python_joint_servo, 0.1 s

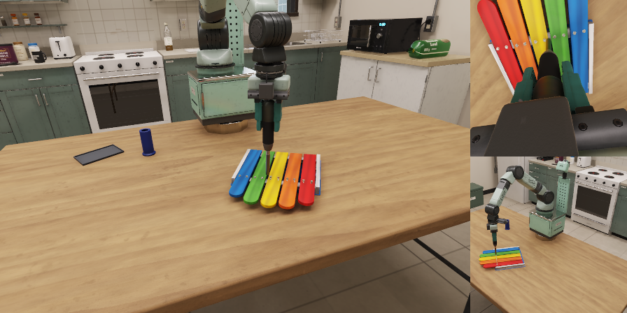R joints 14 46 19 91 -19 47 48, 537 -42 185, 0 0 -100, -56 -83 0, 34. Camera 1168 -337 431, -86 28 -43, 32 95 -4
arm.servo_j([0.245, 0.810, 0.336, 1.581, -0.339, 0.814, 0.830])
arm.gripper.move(0.034)

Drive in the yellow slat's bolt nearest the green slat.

arm.servo_j([0.237, 0.815, 0.335, 1.570, -0.338, 0.820, 0.835])
arm.gripper.move(0.024)
